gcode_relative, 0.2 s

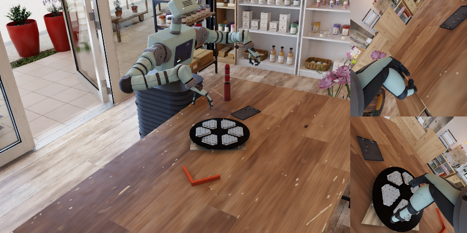R 456 -315 149, 0 0 -100, 98 17 0, 81, tips 13 -11 103, 18 87 105, 3 89 105. L 454 322 146, 0 -1 -100, -98 18 0, 5, tips 15 -27 90, 15 -52 92, 5 -36 62. Base. Camera 1368 -1725 1007, -54 69 -48, 81 58 -7

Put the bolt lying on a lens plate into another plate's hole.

T1 G91 G1 X-1.0 Y-1.2 Z0.1
T2 G91 G1 X-1.1 Y-1.1 Z1.1 A0.0 B0.0 C0.0 S5.0
M100 (base) -17.6 -29.5 1.0
